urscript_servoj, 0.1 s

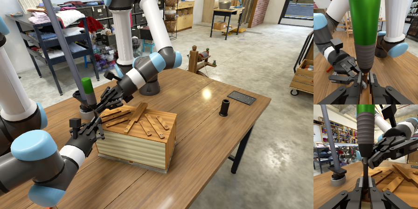R joints -3 17 119 45 37 0, 324 -107 191, -57 82 0, 82 57 0, 9. L joints 23 3 131 150 27 108, 320 -70 241, -24 -87 -43, -97 26 0, 15. Camera 854 -306 619, -58 58 -57, 72 70 -3
servoj([-0.0440, 0.2888, 2.0749, 0.7916, 0.6536, 0.0032]) # right
rq_move(227) # right
servoj([0.4036, 0.0503, 2.2831, 2.6178, 0.4732, 1.8871]) # left
rq_move(211) # left

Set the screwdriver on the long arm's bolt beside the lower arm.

rq_move(255) # right
servoj([0.4031, 0.0519, 2.2821, 2.6156, 0.4712, 1.8852]) # left
